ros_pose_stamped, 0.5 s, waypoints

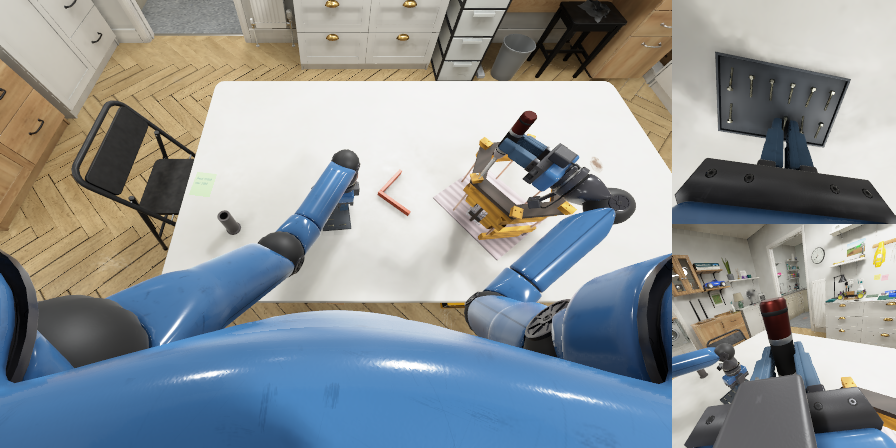R 530 -400 353, 76 65 1, 65 -76 0, 29. L 558 -25 15, 0 0 -100, 100 9 0, 10. Base. Head 0 64. Camera 92 0 826, 44 0 -90, 0 -100 0
right_pose: {position: {x: 0.5301, y: -0.3995, z: 0.3535}, orientation: {x: -0.662, y: -0.244, z: -0.664, w: 0.249}}
right_gripper: {position: 0.0294}
left_pose: {position: {x: 0.5581, y: -0.0255, z: 0.0150}, orientation: {x: -0.675, y: -0.738, z: 0.001, w: 0.002}}
left_gripper: {position: 0.0096}
base: {forward: 0.0000, left: 0.0000, turn_left: 0.000}
head: {pan: 0.001, tilt: 1.119}

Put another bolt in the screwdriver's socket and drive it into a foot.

right_pose: {position: {x: 0.5303, y: -0.3996, z: 0.3445}, orientation: {x: -0.662, y: -0.244, z: -0.664, w: 0.249}}
right_gripper: {position: 0.0000}
left_pose: {position: {x: 0.5574, y: -0.0241, z: 0.0137}, orientation: {x: -0.675, y: -0.738, z: 0.001, w: 0.003}}
left_gripper: {position: 0.0133}
base: {forward: 0.0000, left: 0.0001, turn_left: 0.000}
head: {pan: 0.004, tilt: 1.119}
